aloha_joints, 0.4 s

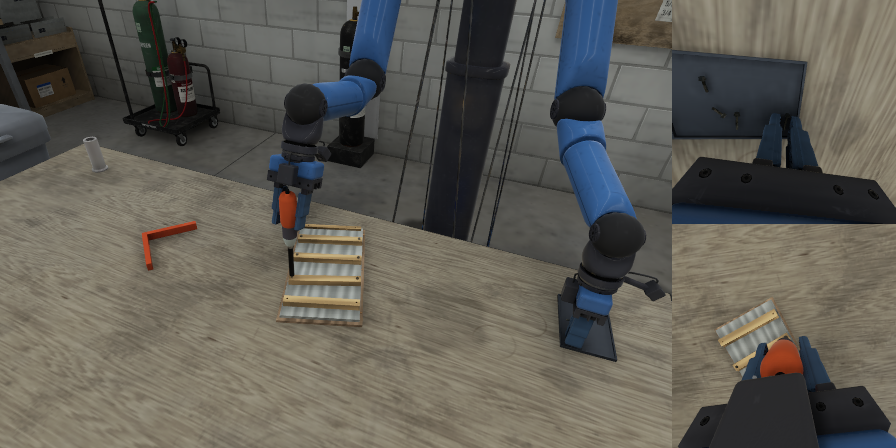R joints -2 21 83 -1 -83 -1, 645 -200 178, 37 -1 -93, 5 -100 3, 39. L joints 18 21 58 2 -72 -110, 549 362 19, 11 1 -99, 99 -2 11, 12. Torso joints 762. Base. Camera 1239 183 665, -74 -35 -58, -43 90 1
[0.314, 0.363, 1.008, 0.028, -1.255, -1.914, 0.13, -0.034, 0.373, 1.450, -0.017, -1.440, -0.026, 0.41, 0.762, 0.000, 0.000, 0.000]

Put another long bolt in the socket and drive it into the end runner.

[0.311, 0.372, 0.990, 0.026, -1.244, -1.910, 0.13, -0.033, 0.373, 1.432, -0.015, -1.427, -0.025, 0.01, 0.761, 0.000, 0.000, 0.000]
